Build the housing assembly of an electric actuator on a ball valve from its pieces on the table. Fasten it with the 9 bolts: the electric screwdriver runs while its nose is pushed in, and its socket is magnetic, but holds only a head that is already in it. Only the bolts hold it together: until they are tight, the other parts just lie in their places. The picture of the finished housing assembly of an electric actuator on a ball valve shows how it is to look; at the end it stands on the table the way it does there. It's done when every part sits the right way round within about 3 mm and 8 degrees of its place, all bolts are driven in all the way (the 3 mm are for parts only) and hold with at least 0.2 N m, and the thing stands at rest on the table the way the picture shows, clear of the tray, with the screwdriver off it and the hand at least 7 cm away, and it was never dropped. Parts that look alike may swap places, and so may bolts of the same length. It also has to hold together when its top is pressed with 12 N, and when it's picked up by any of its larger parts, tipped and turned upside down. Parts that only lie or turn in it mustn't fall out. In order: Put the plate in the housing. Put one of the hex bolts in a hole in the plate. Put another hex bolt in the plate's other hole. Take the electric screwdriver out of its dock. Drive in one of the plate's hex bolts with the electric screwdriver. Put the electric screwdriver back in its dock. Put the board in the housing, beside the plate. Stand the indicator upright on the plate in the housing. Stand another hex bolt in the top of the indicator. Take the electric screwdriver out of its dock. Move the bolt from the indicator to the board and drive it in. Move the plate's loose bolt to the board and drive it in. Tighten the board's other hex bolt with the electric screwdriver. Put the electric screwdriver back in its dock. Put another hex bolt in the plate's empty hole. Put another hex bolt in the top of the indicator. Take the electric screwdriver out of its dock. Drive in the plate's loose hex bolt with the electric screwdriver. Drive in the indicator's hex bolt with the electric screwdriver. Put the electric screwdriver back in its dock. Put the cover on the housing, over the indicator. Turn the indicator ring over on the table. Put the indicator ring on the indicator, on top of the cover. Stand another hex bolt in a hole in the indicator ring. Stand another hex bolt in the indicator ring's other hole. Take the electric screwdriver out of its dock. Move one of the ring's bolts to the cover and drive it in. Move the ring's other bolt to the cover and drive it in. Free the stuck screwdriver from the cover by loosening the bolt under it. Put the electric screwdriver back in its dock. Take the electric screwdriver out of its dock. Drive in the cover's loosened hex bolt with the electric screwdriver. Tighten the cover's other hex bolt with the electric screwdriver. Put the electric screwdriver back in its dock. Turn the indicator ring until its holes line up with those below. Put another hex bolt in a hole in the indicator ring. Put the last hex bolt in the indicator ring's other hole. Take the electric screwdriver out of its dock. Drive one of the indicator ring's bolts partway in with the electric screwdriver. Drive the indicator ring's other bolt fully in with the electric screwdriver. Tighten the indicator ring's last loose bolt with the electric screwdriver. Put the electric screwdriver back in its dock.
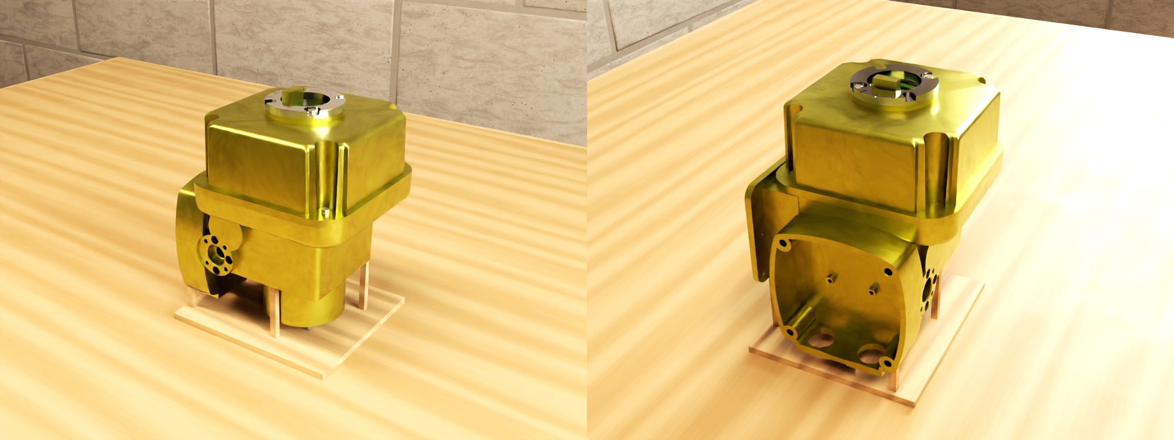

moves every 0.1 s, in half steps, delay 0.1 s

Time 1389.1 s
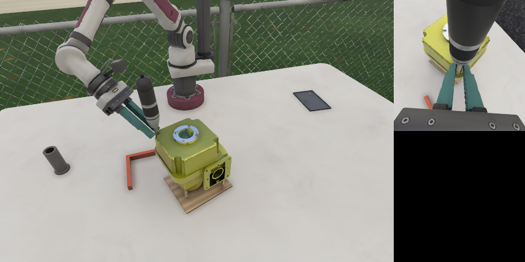C541 R470593356567569474464500407014

hold
hold
hold
hold
hold
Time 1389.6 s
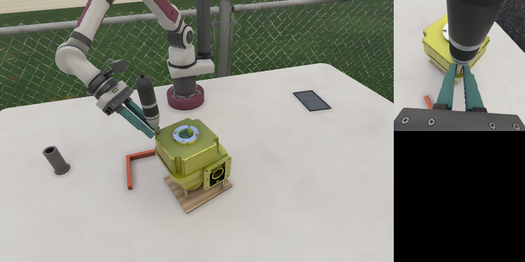C541 R470593356567569474464500407014

hold
hold
hold
hold
hold
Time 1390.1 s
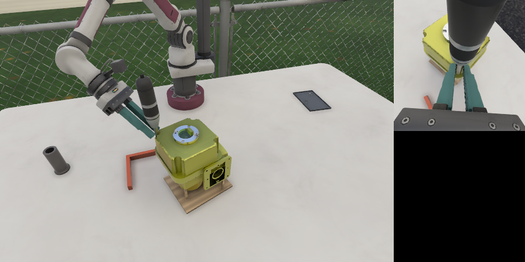C541 R470593356567569474464500407014

hold
hold
hold
hold
hold
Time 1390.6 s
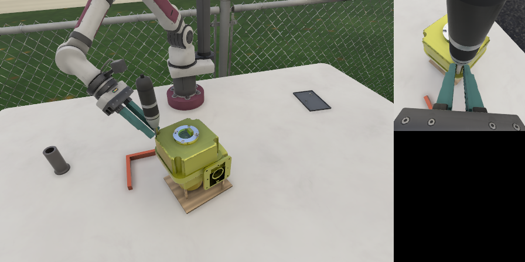C541 R470593356567569474464500407014

hold
hold
hold
hold
hold
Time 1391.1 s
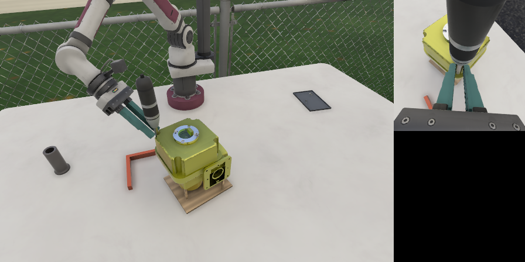C541 R470593356567569474464500407014

hold
hold
hold
hold
hold
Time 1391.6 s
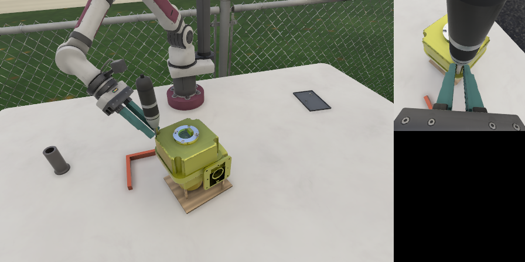C541 R470593356567569474464500407014

hold
hold
hold
hold
hold
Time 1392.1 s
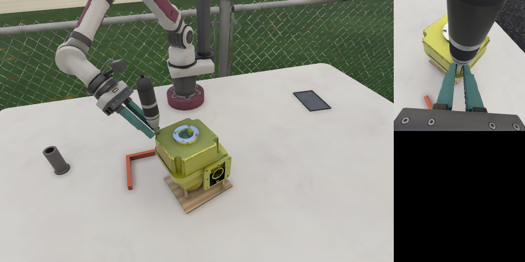C541 R470593356567569474464500407014

hold
hold
hold
hold
hold
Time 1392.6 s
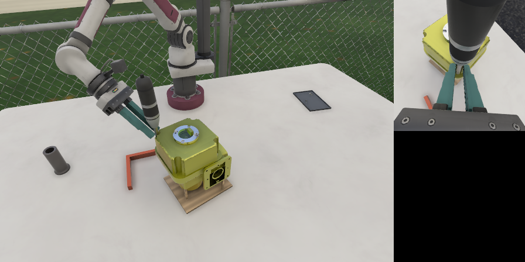C541 R470593356567569474464500407014

hold
hold
hold
hold
hold
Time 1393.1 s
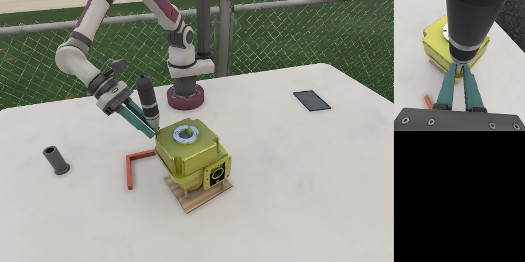C541 R470593356567569474464500407014

hold
hold
hold
hold
hold
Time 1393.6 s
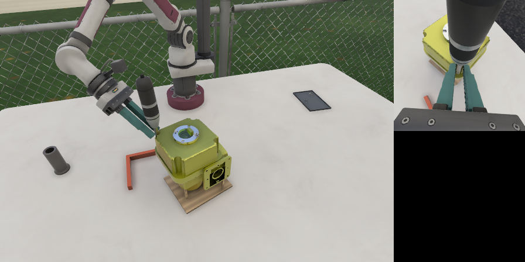C541 R470593356567569474464500407014

hold
hold
hold
hold
hold
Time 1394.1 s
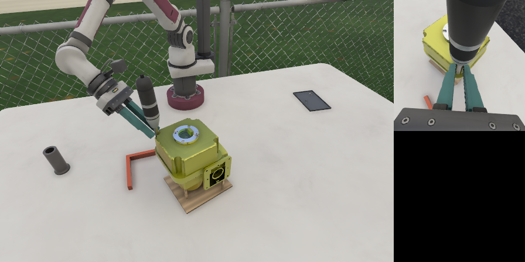C541 R470593356567569474464500407014

hold
hold
hold
hold
hold
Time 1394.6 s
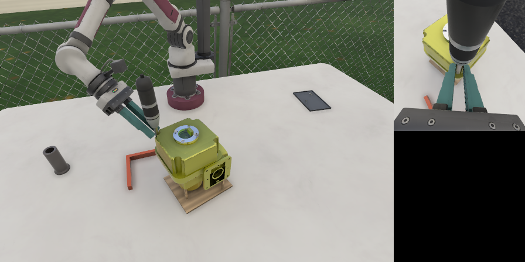C541 R470593356567569474464500407014

hold
hold
hold
hold
hold
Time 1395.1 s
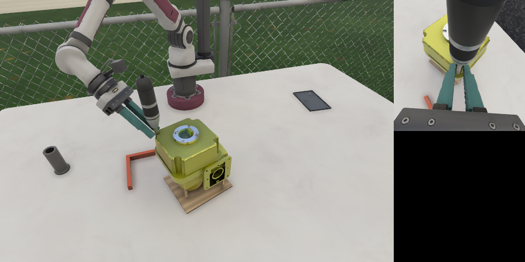C541 R470593356567569474464500407014

hold
hold
hold
hold
R502500499500502500500
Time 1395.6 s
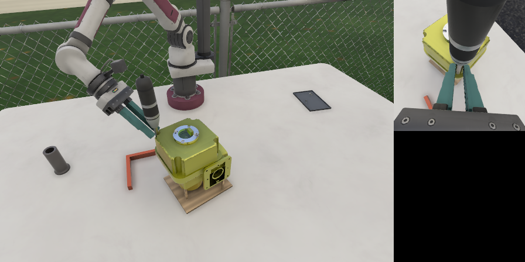C541 R470593356567569474464500407014

R502500499500504500500
hold
hold
hold
hold
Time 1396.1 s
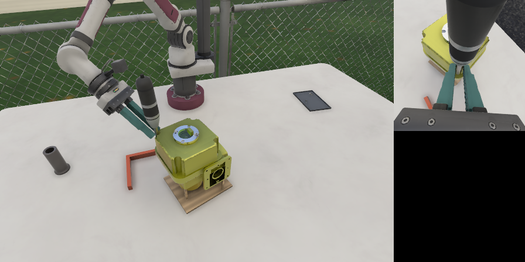C541 R471593356567569472462500407014

R500500500500500500486
hold
hold
R500500500
hold
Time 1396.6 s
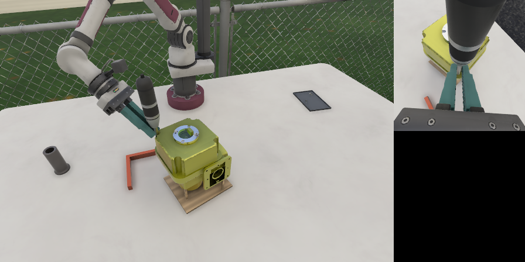C541 R471593356567569473462500407009

hold
hold
hold
hold
hold
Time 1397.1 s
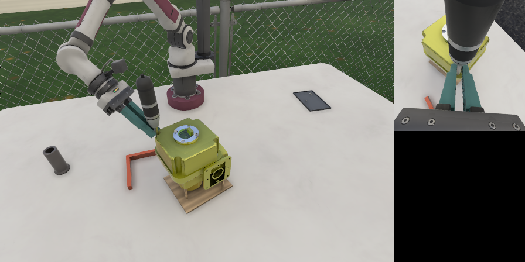C541 R471593356567569473462500408009

hold
R500500500498494501500
R500500500498486501500
R500500500498482501500
R500502500500482500500
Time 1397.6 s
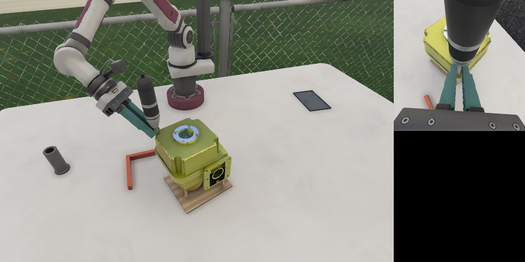C541 R471593356568570478469500405009

R500502500500482500500
R500500500500484500500
R500500500500484500500
R500500500500482500500
R502500499499482498500
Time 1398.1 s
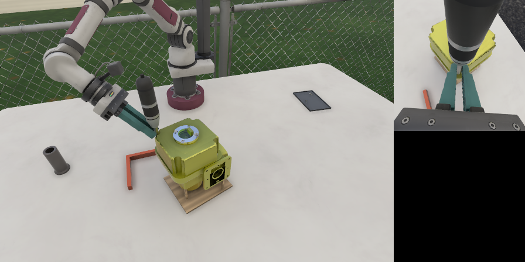C541 R470593356571570489485500401009

R502500499499484498500
R502500499500484500500
R502500499500484500500
R502500499499488498500
hold
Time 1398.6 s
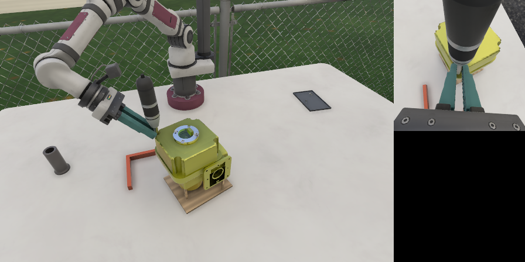C541 R470593356572570499499500400009

hold
hold
hold
hold
hold
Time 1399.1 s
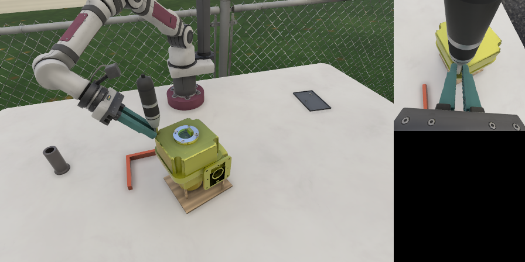C541 R470593356572569499499500400009

R503500501500500500500
R503500501500500500515
R503500501500500500505
hold
hold
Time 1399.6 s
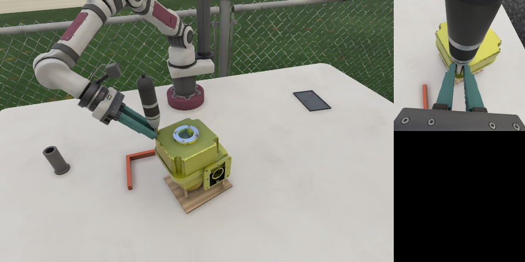C541 R471592356572570499499499400014

hold
hold
hold
hold
hold
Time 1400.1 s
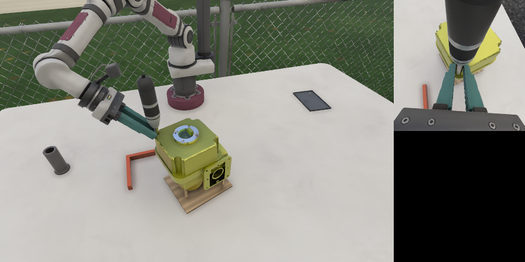C541 R471592356572570499499499400014

hold
hold
hold
hold
R500502500
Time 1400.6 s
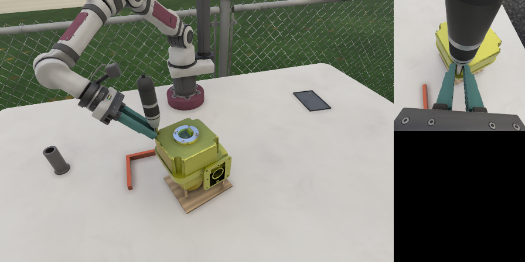C541 R471592356572570499499499400014

hold
hold
hold
hold
hold
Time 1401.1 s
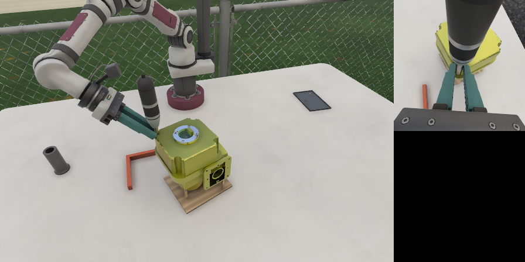C541 R471592356572569499499499400014

hold
hold
hold
hold
hold
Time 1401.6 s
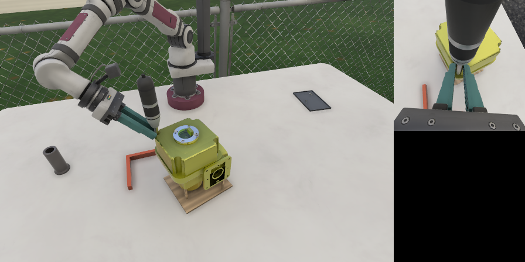C541 R471592356572569499499499400014

hold
hold
hold
hold
hold
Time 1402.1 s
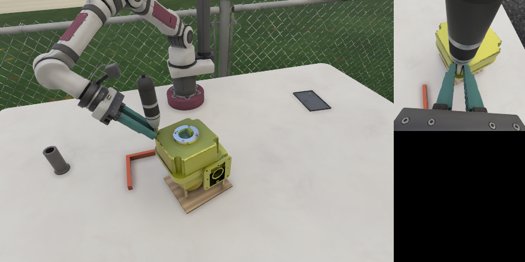C541 R471592356572569499499499400014

hold
hold
hold
hold
hold
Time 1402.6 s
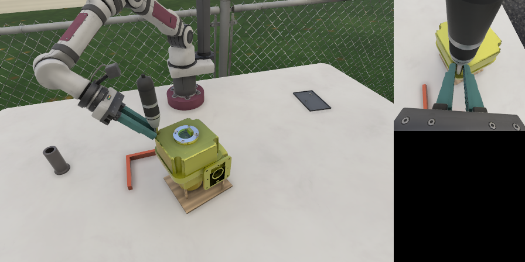C541 R471592356572569499499499400014

hold
hold
hold
hold
hold
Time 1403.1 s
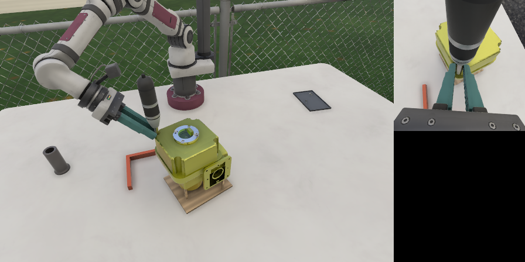C541 R470592356572569499499499400014

hold
hold
hold
hold
hold
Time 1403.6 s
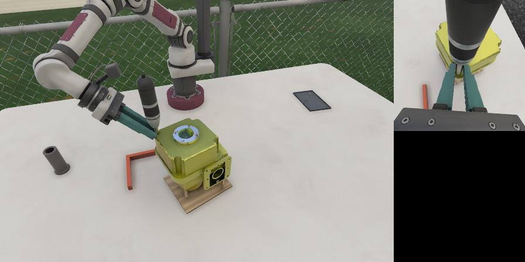C541 R470592356572569499499499400014

hold
hold
hold
hold
hold
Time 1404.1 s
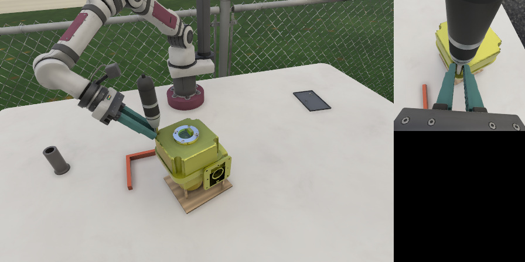C541 R470593356572569499499499400014

hold
hold
hold
hold
hold
